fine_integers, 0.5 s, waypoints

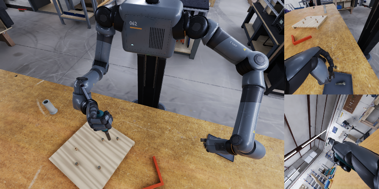R 562 -2 1143, -13 96 23, 98 10 15, 0, tips 69 94 79, 24 42 82, 6 38 77, -12 31 69. L 403 423 807, -47 7 -88, -23 95 20, 0, tips 16 -40 107, 24 -53 109, 6 -44 67, -13 -41 60. Base. Camera 780 136 1542, -63 -15 -76, -25 97 2
56216,-185,114258,-8723,-11787,-13262,0,6872,9385,7888,2418,4168,8203,560,3774,7713,-1222,3104,6900,40312,42279,80692,3821,-26379,-1989,0,1630,-4014,10719,2443,-5272,10929,560,-4393,6676,-1335,-4140,5990,0,0,0

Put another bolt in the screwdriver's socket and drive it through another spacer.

49941,6584,119162,-7844,-12243,-12238,0,6626,9542,7945,2423,4142,7761,560,3840,7177,-1223,3318,6320,40620,39426,81917,6418,-23133,-1606,0,1825,-4320,10602,2441,-4803,10619,560,-4396,6876,-1330,-4108,6196,2,-1,-1
